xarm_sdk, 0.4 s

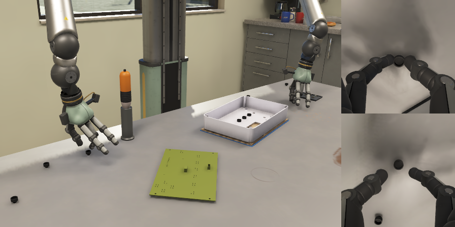R 241 -580 45, -6 20 -98, 93 38 2, 30, tips 0 -24 145, 23 103 129, 0 23 147, -23 100 131. L 340 385 19, -11 -18 -98, -82 57 -1, 12, tips 0 17 145, 23 -96 135, 0 -13 147, -23 -96 135. Base. Camera 1172 -986 514, -73 58 -35, 62 78 1
right.set_servo_cartesian([241.0, -579.8, 44.8, 178.9, -11.9, 112.5])
right.set_gripper_position(199)
right.move_thumb(0.0, -24.3, 145.3)
right.move_index(23.0, 103.0, 128.6)
right.move_middle(0.0, 23.0, 146.9)
right.move_ring(-23.0, 100.3, 131.2)
left.set_servo_cartesian([340.5, 385.0, 19.1, -179.5, -12.0, -124.6])
left.set_gripper_position(84)
left.move_thumb(0.0, 17.4, 145.3)
left.move_index(23.0, -95.9, 135.0)
left.move_middle(0.0, -12.8, 147.3)
left.move_ring(-23.0, -95.8, 134.8)
base.move(0.0, 0.0, 0.0)

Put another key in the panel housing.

right.set_servo_cartesian([241.2, -579.7, 44.9, 178.9, -11.8, 112.6])
right.set_gripper_position(197)
right.move_thumb(0.0, -23.7, 145.2)
right.move_index(23.0, 103.1, 128.6)
right.move_middle(0.0, 22.2, 146.8)
right.move_ring(-23.0, 103.1, 128.0)
left.set_servo_cartesian([341.5, 384.6, 33.6, -179.1, -12.1, -124.7])
left.set_gripper_position(0)
left.move_thumb(0.0, 11.3, 143.7)
left.move_index(23.0, -96.3, 134.4)
left.move_middle(0.0, -5.7, 145.0)
left.move_ring(-23.0, -91.4, 137.9)
base.move(0.1, 0.0, 0.0)
